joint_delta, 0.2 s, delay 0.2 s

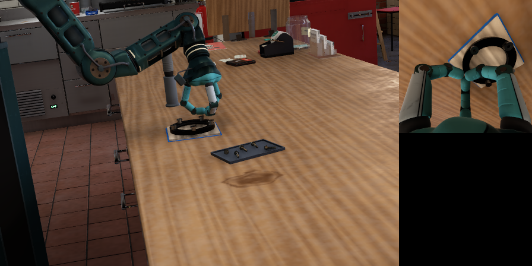R joints -43 22 89 -42 -106 -103, 431 236 807, 0 1 -100, -68 74 1, 4, tips 0 -13 132, 7 4 129, -8 5 130. Torso joints 647. Base. Camera 995 -1219 1194, -36 89 -27, 93 35 -11

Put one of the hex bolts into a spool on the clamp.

R628524463493476544512t500496505i507504508m493504507 B500500500
